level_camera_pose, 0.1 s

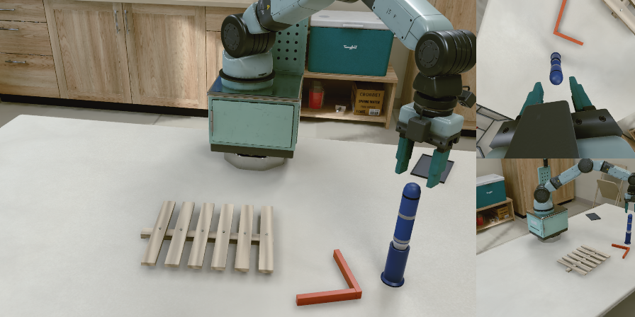R 336 422 736, -2 100 -2, -64 0 77, 54. Camera 682, 1 47 88, 100 -1 0
R584606434498600498436500577054

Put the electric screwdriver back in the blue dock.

R584601434498600498436500577054
